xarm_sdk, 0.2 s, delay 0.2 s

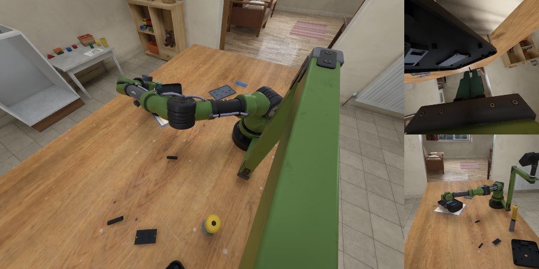R 527 2 112, 15 -85 -51, 99 12 10, 6. Camera 16 436 537, 29 -51 -81, -87 -49 0
arm.set_servo_cartesian([527.1, 2.1, 112.4, 169.5, 58.6, 88.0])
arm.set_gripper_position(52)

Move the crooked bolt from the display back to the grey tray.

arm.set_servo_cartesian([518.0, -28.3, 127.8, 168.9, 54.8, 85.0])
arm.set_gripper_position(0)
